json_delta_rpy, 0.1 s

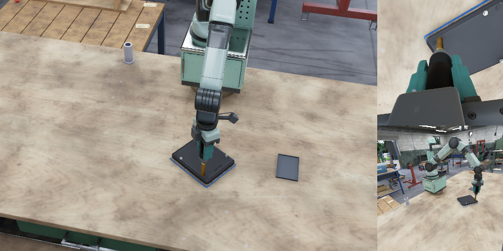R 527 49 147, 0 0 -100, -80 -61 0, 33. Camera 1547 169 1249, -71 -12 -69, -20 98 3

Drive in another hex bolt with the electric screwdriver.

{"arm": {"position": {"x": 0.0, "y": -0.1, "z": 0.7}, "grip": 0.00}}
